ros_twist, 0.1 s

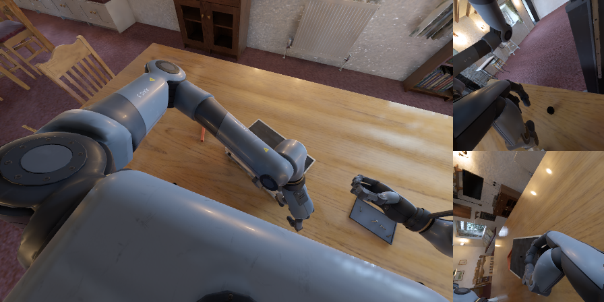R 363 -289 193, -8 100 5, 81 10 -58, 0, tips 17 39 108, 24 50 109, 6 44 72, -13 41 64. L 235 -135 117, -2 -1 -100, 60 80 -2, 16, tips 17 -24 108, 26 -69 109, 6 -44 75, -13 -41 66. Base. Head 21 62. Camera 110 23 648, 44 17 -88, 36 -93 0

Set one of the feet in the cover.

right_twist: {linear: {x: 0.000, y: 0.000, z: 0.000}, angular: {x: 0.00, y: 0.00, z: 0.00}}
right_gripper: {position: 0.000}
right_thumb: {thumb_x: 0.000, thumb_y: 0.000, thumb_z: 0.000}
right_index: {index_x: 0.000, index_y: 0.000, index_z: 0.000}
right_middle: {middle_x: 0.000, middle_y: 0.000, middle_z: 0.000}
right_ring: {ring_x: 0.000, ring_y: 0.000, ring_z: 0.000}
left_twist: {linear: {x: -0.118, y: -0.044, z: -0.076}, angular: {x: -0.03, y: -0.02, z: 0.61}}
left_gripper: {position: 0.016}
left_thumb: {thumb_x: 0.000, thumb_y: 0.000, thumb_z: 0.000}
left_index: {index_x: 0.000, index_y: 0.000, index_z: 0.000}
left_middle: {middle_x: 0.000, middle_y: 0.000, middle_z: 0.000}
left_ring: {ring_x: 0.000, ring_y: 0.000, ring_z: 0.000}
cmd_vel: {linear: {x: 0.000, y: 0.000}, angular: {z: 0.00}}
head: {pan: 0.00, tilt: 0.00}
